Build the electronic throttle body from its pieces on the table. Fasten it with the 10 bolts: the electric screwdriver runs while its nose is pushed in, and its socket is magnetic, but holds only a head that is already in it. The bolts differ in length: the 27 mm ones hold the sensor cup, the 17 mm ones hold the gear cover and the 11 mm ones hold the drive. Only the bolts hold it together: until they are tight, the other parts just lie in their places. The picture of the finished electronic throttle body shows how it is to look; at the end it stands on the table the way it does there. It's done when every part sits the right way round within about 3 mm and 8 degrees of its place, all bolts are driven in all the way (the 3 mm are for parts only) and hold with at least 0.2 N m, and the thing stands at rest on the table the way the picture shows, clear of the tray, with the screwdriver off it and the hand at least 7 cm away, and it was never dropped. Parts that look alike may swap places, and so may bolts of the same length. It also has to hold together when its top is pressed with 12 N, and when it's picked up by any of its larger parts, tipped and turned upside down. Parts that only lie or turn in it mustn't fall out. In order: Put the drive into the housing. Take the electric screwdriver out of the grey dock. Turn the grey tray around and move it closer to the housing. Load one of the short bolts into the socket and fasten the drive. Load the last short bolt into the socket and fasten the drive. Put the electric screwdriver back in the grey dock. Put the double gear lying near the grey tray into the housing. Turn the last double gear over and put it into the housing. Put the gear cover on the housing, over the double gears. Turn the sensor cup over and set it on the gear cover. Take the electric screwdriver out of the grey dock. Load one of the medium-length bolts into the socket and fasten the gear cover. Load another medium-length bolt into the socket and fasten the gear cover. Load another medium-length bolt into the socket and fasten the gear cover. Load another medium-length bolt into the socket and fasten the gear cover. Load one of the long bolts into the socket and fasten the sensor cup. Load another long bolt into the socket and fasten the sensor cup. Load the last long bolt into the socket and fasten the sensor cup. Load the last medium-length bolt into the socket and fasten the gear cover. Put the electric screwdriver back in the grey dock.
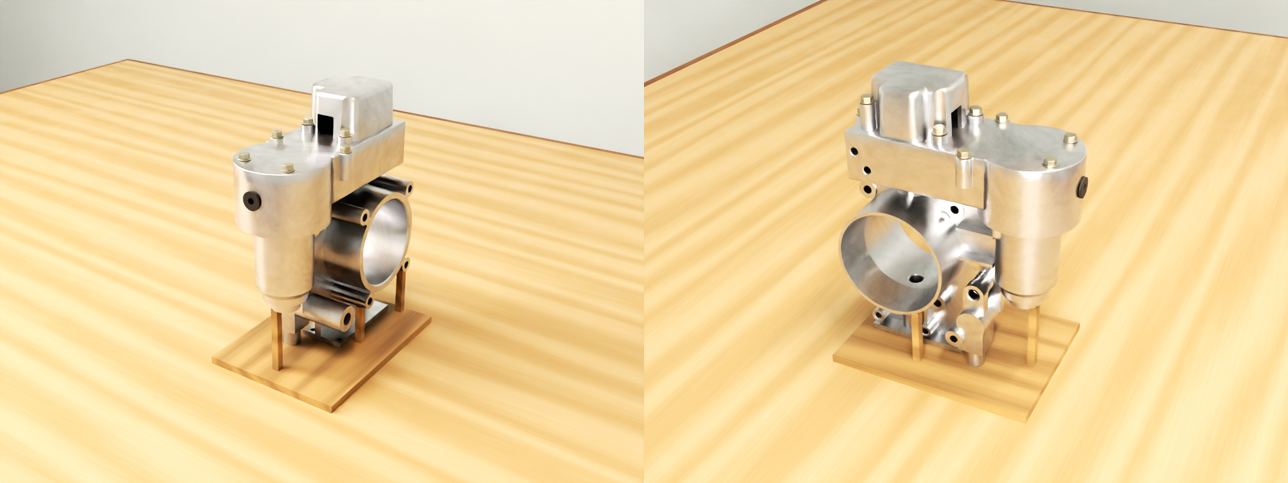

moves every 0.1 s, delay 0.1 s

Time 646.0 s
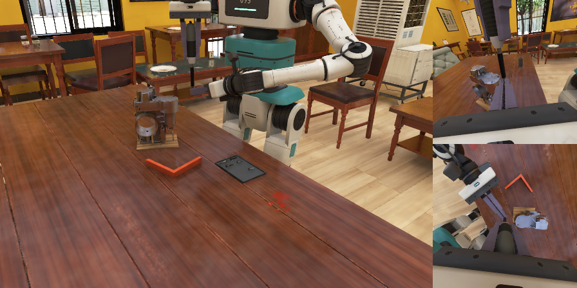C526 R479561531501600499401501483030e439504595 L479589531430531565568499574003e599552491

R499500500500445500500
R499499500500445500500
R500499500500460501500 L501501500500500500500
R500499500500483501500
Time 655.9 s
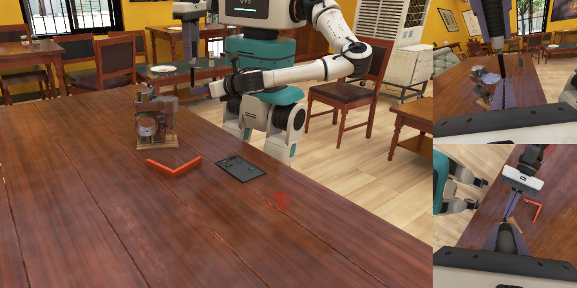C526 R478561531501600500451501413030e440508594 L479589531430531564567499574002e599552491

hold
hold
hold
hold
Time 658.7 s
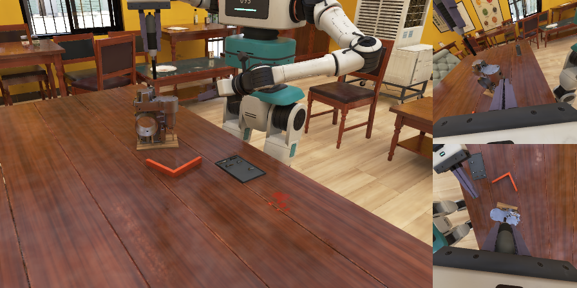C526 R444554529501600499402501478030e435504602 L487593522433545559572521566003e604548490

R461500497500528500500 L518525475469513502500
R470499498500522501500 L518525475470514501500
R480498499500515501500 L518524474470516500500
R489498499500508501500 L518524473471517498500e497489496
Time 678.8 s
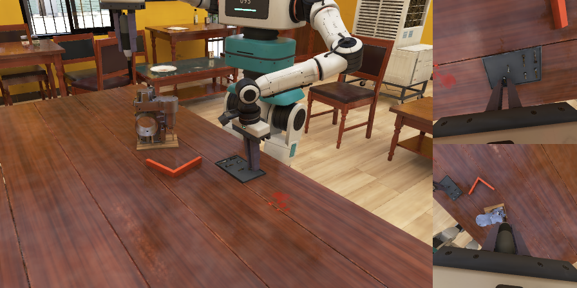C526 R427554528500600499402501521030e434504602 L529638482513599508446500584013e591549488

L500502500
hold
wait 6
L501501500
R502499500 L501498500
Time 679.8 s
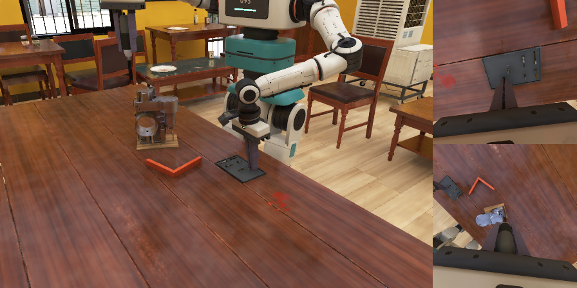C526 R427554529500600498402501521030e434504602 L529638482513599508446500584003e591549488

R507499500501499500500 L500493501501501501500
R515498501501496500500e500496501 L495485505503504503500
R527498501500493500500 L488479511505508507500
R537497502500491500500 L481476518508511512500
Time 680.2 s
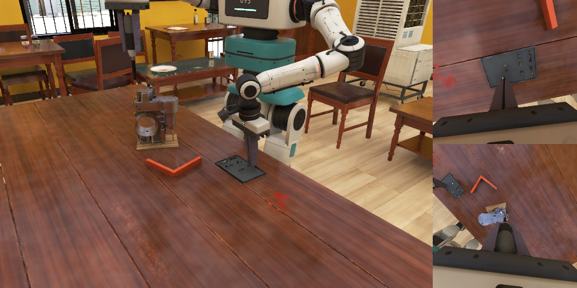C526 R431554529500600499402500517030e435504602 L527633484510599511450496586003e592547488

R544497503500490500500 L475476523511515517500
R547497504500489499500 L471477526512519520500
R548498505500488499500 L470477529511520522500
R547499505500488499500 L470477531510519524500
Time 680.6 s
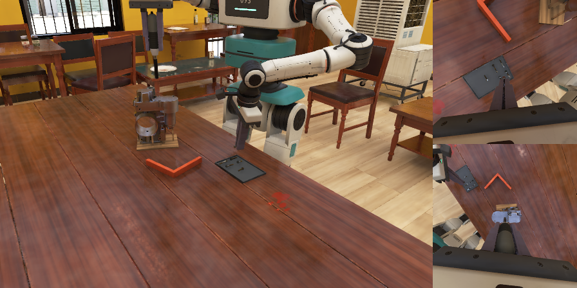C526 R451553530500600499400500501030e435503602 L516623494489596527477471593003e596546488

R547498505500489499500 L470476530509518525500
R545499504501489500500 L471476528508517526500
R539502503501490500500 L470476528506516527500
R530504503500493499500 L470477528504515528500
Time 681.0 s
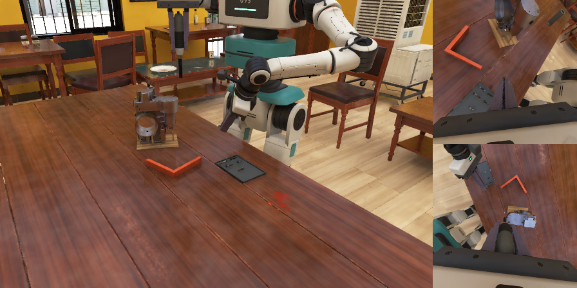C526 R471554531500600500401500484030e438502598 L503612507464582545517458589003e600548489

R518505502500496499500 L470476528502514529500
R508505501 L470475527501513529500
L470474527501511530500
R500500500 L472475526500510530500e498519509
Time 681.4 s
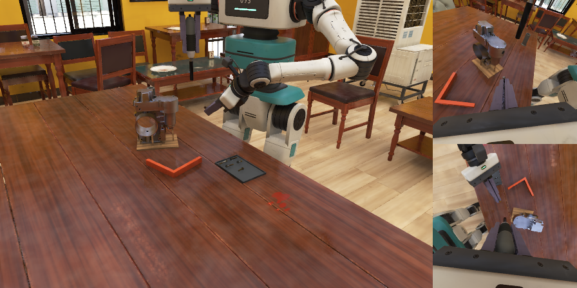C526 R478556532501600500402501479030e440503595 L490601520443559557551471581003e602554492

L475476525499508528500
L478478521498505524500
L485484515499503517500
L491491510499502510500
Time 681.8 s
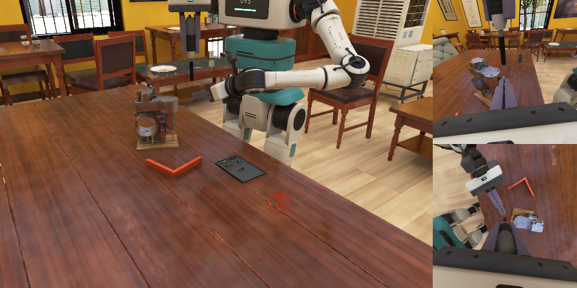C526 R478556532501600500402501479030e440503595 L480591530431535563566495575003e601563497

L496497504
L499499502500500501500
hold
hold
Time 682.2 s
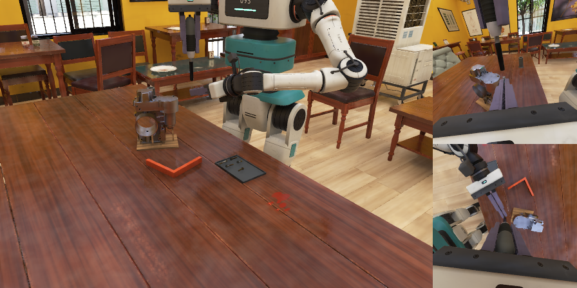C526 R478556532501600500402501479030e440503595 L478590532430531564567499574003e600565498

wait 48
R500499500500499500500
R501504500500483500500
R501511500500461500500
R501513500500449500500
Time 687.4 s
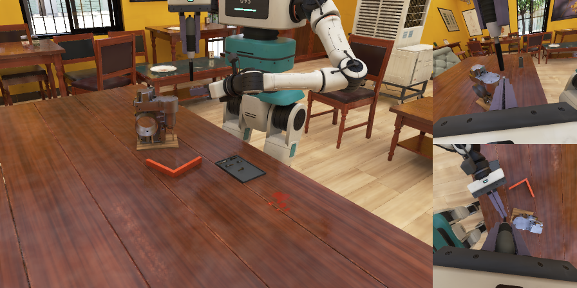C526 R478557532501600500405501468030e440504595 L478590532430531564567499574003e600565498

R500509500499447500500
R500505501500462500500
R500504501
R501503500500514500500e499497501
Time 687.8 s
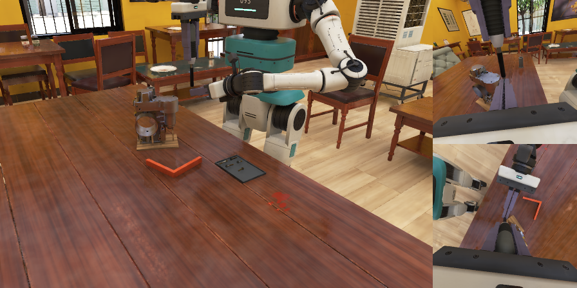C526 R478561532501600500448500414030e439508595 L478590532430531564567499574003e600565498

R500502500500539500500
R500501500500551500500 L500498500
R500501500500554500500
R500501500500555500500
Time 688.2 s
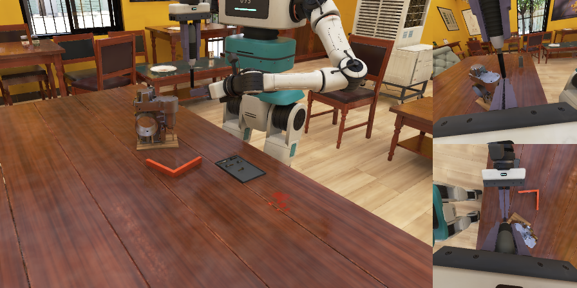C526 R478562532501600500415501447030e439507595 L478590532430532564567499574003e600565498

R500500501500555500500
R501500500500554500500
R501500500500553500500
R501500500500538500500
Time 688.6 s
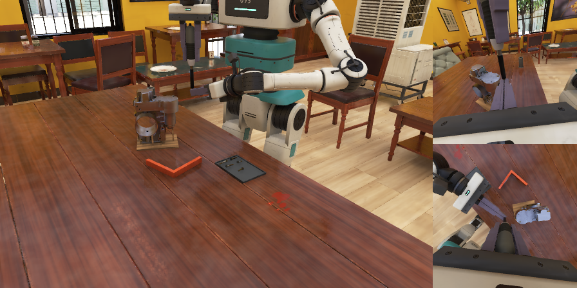C526 R478563532500600499404500528030e439505596 L478590532430531564567499574002e600565498

R502500500500516500500
hold
hold
hold
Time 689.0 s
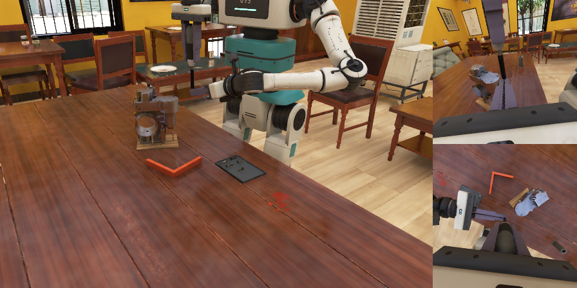C526 R479563531499600499419500559030e439503595 L478590532430531564567499574003e600565498

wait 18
L500500500500500501515
L500500500500500501514
hold
hold
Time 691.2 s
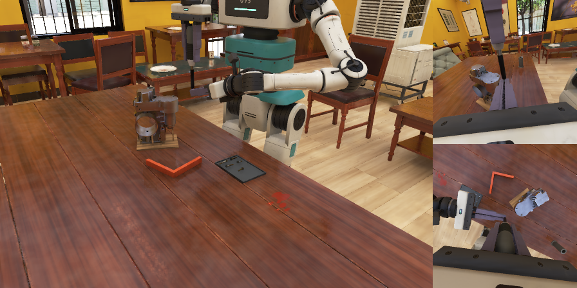C526 R479563531499600499419500558030e439503595 L478590532430531564567500574003e600565498

L500500501
hold
R499498500 L501500499
R499495500 L504499496
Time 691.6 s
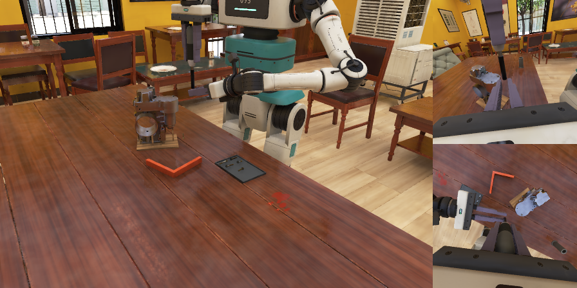C526 R479563532500600499419500558030e439504596 L478590532430531564567500574017e600565498

R496491500500499500500 L508499492498501500500
R490488500500497500500 L513501488493503500500
R481488498500496500500 L516506483487505501500
R470490496500494500500 L517514480480507502500
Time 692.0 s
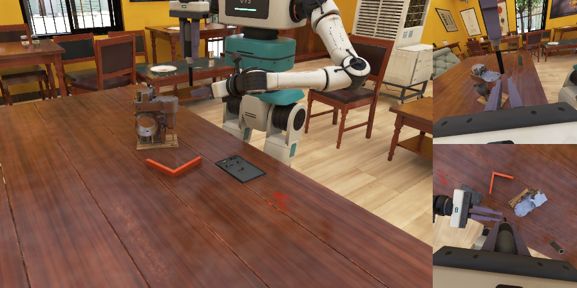C526 R476560532500600499418500557030e439503596 L482590528431534564569504573017e602564497

R462492495500492500500 L518521477474510502503
R459494495499491500500 L519523475470513501500
R457496496499490501500 L519524474470515501500
R457497497500490501500 L519525474471517500500
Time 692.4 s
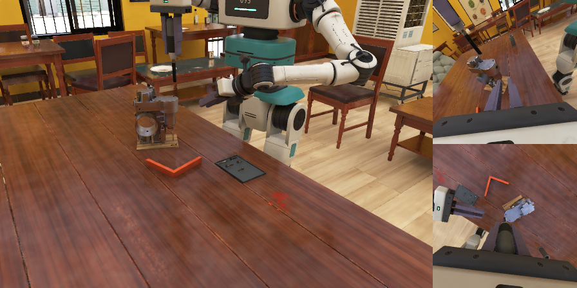C526 R461556530501600499412501547030e436503600 L489597518438554557578531555017e604558495

R458499497500490500500 L520526473471518499497
R457501497500490500500 L520525473472519498500
R458505498500490501500 L520524473474520497500
R464510498500491501500 L520524473475522496500
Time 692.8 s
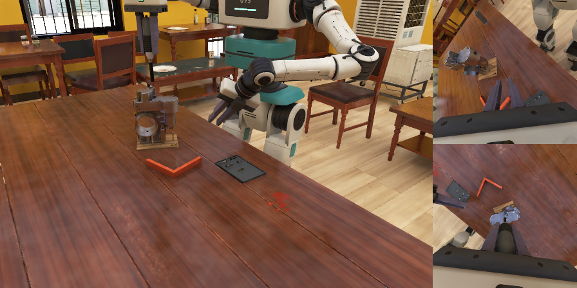C526 R442556529501600499405501533030e434504603 L498609506452576543587547514020e604554492

R472515498499493501500 L520524474476523494500
R482517499499496501500 L520523473477524493500
R490516500500498501500 L519522473479525492500
R496511499 L519522474480526491500
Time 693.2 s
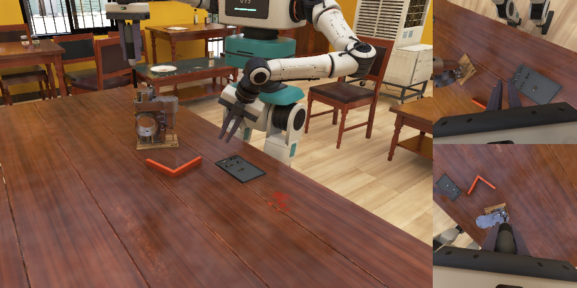C526 R429563529500600499403501522030e433508603 L506619494470592526586537466014e600552491

R499506499 L519522475482525490503
R500502500 L518520476484523490500
L516517479487520491500
L511511486492514493500
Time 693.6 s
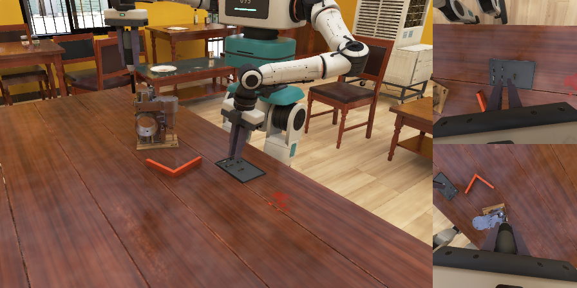C526 R428566529500600499402500522030e433509603 L514629483490599507569512429014e595551490

R501499500 L505507493495508496496
L502503497
hold
L500499500500500500506
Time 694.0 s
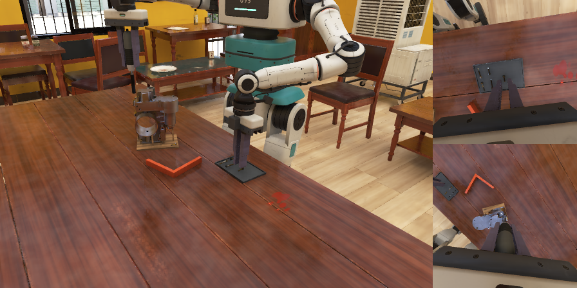C526 R428566529500600499402500522030e432510603 L517632478497600499558501419017e593551489

hold
L500500500
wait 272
L500501500
L499506501500502500500
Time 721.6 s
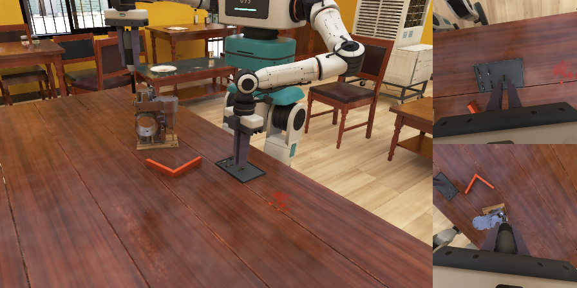C526 R428566529500600499402500522030e432510603 L517632478497600499558501419013e593551489

L498510501500504500500
L497511501500504500500
L498509501500503500500
L499507501
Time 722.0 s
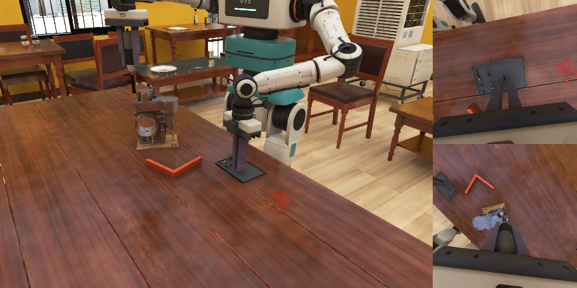C526 R428566529500600499402500522030e432510603 L516636479497600499554501416013e591553490

L500504501
L500502501
hold
hold
hold
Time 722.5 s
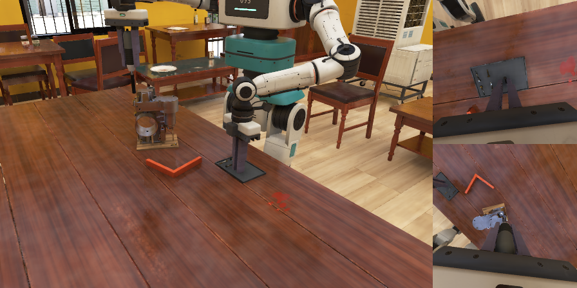C526 R428566529500600499402500522030e432510603 L516638479497600499553501415013e591553490

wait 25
L500500499
L499500498
L498500498500500500487
hold
hold
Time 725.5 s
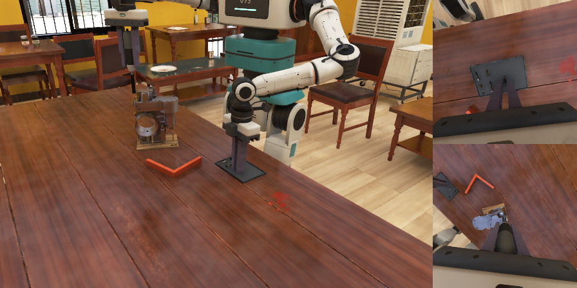C526 R428566529500600499402500522030e432510603 L516638478497600499553501415013e590553490

L500500500
hold
hold
hold
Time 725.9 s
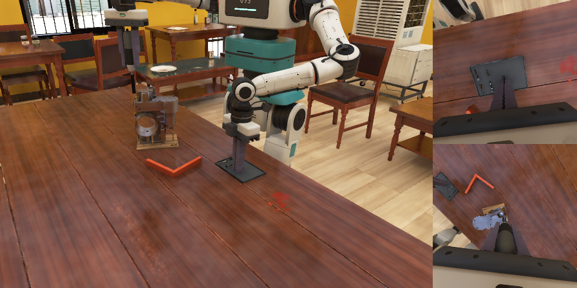C526 R428566529500600499402500522030e432510603 L516638478497600499553501415002e590553490

hold
hold
hold
hold
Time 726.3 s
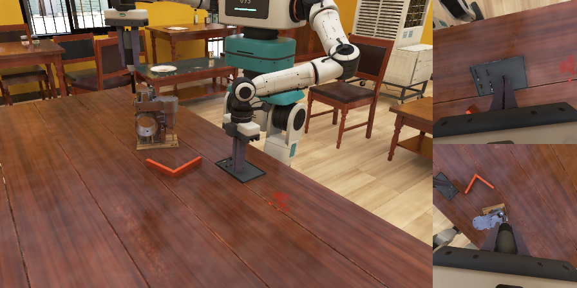C526 R428566529500600499402500522030e432510603 L516638478497600499553501415003e590553490

hold
L500499500
R500496500 L500497500
R499492500 L500493500500499500500
R499484500 L498486504502496502500
R501479500 L494481510506491504500
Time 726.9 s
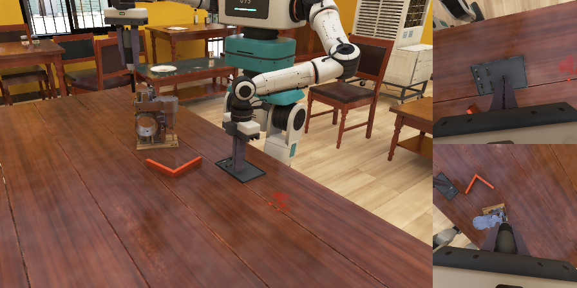C526 R428565529500600499402500522030e433509603 L516637478497600499554501416003e590553490

R507477499500498500500 L489480516510485507500
R516480499500496500500 L483480520513480510500
R528486501500493500500 L480480523516477511500
R537491502500491500500 L478480525518476510500
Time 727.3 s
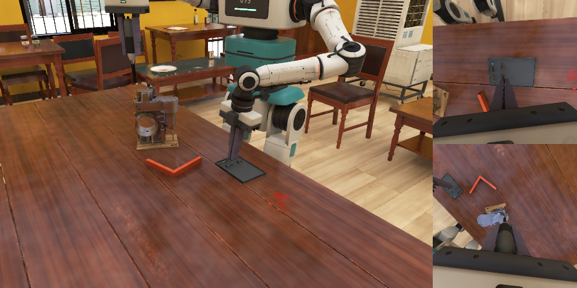C526 R431556528500600499402500519030e434505602 L511628485486598511570518431003e594552490

R543495504500489499500 L479480527520477509500
R546497505500489499500 L480480528521477508500
R547500505501489500500 L482480527522477507500
R548501505501488500500e506496493 L482480526523479506500
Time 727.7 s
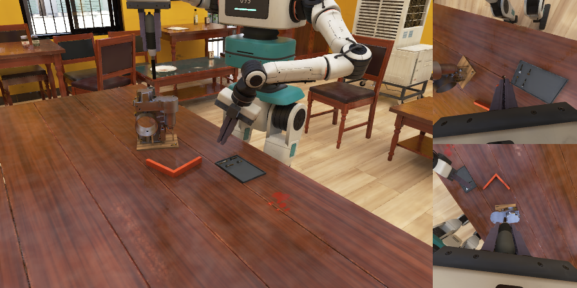C526 R449554529500600499400500503030e435503602 L502619497466589530585543469003e598554491

R547501505500488499500 L481479525525480505500
R544502504500489499500 L480478526526481503500
R538504504500491499500 L481477528527482502500
R529505503500494499500 L482477528527484502500
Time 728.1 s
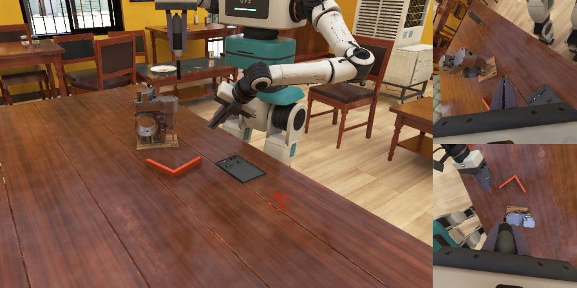C526 R470555531500600499401500485030e438502598 L494610508449572547585551515003e601557493

R516504502500496499500 L482477527528485501500
R507503501 L482477526529486500500
L483477526530488500500
L484477525530490499500
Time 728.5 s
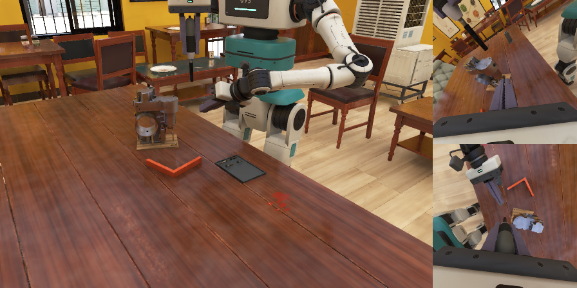C526 R478557532501600499402501479030e439503596 L486599520436549559576535554003e602562497

L486479522528492499500
L488483518523494499500
L492489513516497499500
L495493508509498499500
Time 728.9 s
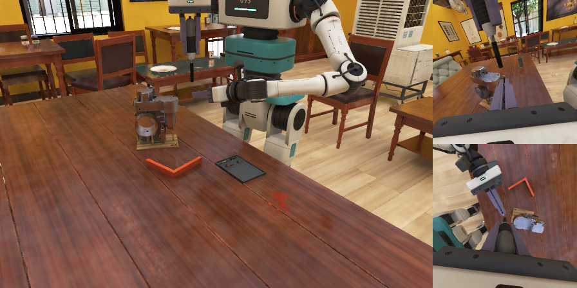C526 R478557532501600499402501479030e439503596 L480590530429524566569506572003e601569501

L498497504504499500500
L500499501
hold
L500500500
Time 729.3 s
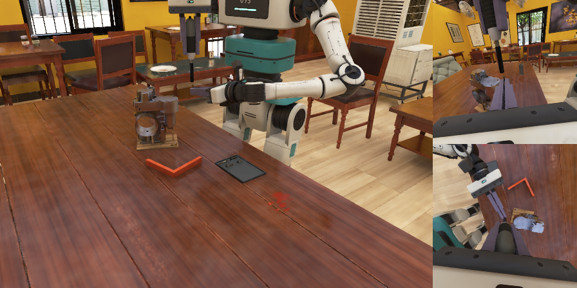C526 R478557532501600499402501479030e439503596 L478588532428519566567499574003e600570502

hold
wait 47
R500500501500496500500
R501502501500477500500
R502505501500456500500
